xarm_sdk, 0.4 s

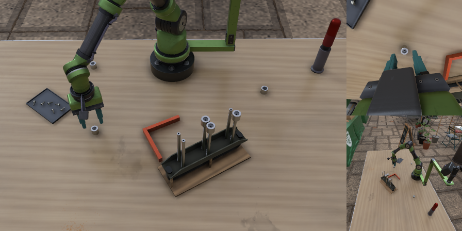R 317 -253 62, 0 0 -100, -36 93 0, 44. Camera 1025 34 956, -63 -2 -78, -1 100 -2
arm.set_servo_cartesian([316.6, -253.2, 61.6, -179.8, 0.2, -158.7])
arm.set_gripper_position(400)

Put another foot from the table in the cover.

arm.set_servo_cartesian([316.6, -253.0, 29.4, -179.9, 0.2, -158.8])
